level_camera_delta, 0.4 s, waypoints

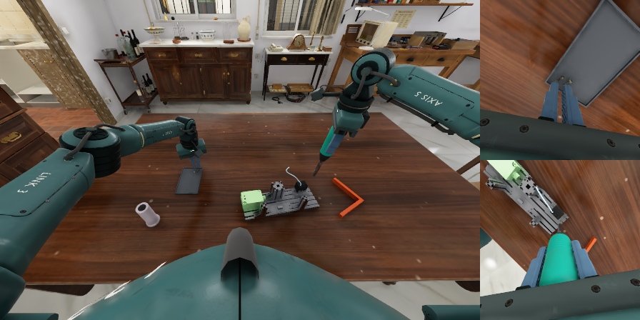R 270 307 369, -1 100 1, 35 0 94, 36. L -200 534 502, 0 100 0, -93 0 -38, 8. Base. Head 0 45. Camera 577, 0 71 71, 100 0 0

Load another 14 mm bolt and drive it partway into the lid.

R500499500500500500464 L495500495500426500501
